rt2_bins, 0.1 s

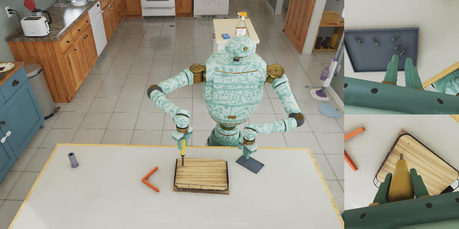R 490 -314 205, 0 0 -100, -71 70 0, 34. L 391 75 35, 0 0 -100, -82 -58 0, 14. Base. Camera 1642 -248 1305, -79 -8 -60, -7 100 -4

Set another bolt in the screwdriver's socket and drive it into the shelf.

0 128 128 128 128 128 128 254 128 128 128 128 128 128 221 128 128 128
